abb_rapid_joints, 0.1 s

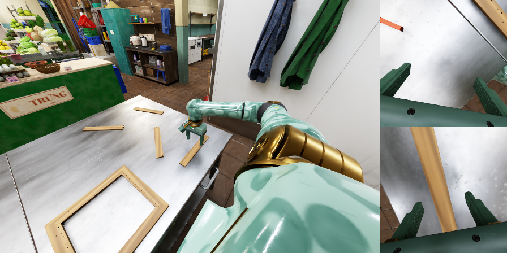R joints 22 74 -23 102 103 -100 -43, 404 -478 67, 0 0 -100, 100 3 0, 72. L joints 51 73 -48 120 109 -97 12, 424 323 134, 11 -18 -98, -86 -50 0, 110. Torso joints 287. Base. Head -54 40. Camera 137 -69 572, 45 -62 -64, -81 -59 0
T_ROB_R: MoveAbsJ [21.6,74.4,-23.3,102.2,103.4,-99.9,-43.0], vmax, fine, tool0;
T_ROB_R: g_MoveTo 72.0;
T_ROB_L: MoveAbsJ [51.1,72.6,-48.0,120.2,109.3,-97.0,11.7], vmax, fine, tool0;
T_ROB_L: g_MoveTo 110.0;
Set_torso [287.0];
Set_base [0.0,0.0,0.0];
Set_head [-53.8,39.7];

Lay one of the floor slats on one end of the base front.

T_ROB_R: MoveAbsJ [20.1,74.3,-23.2,102.0,102.1,-98.1,-43.9], vmax, fine, tool0;
T_ROB_R: g_MoveTo 63.8;
Set_head [-53.7,39.8];
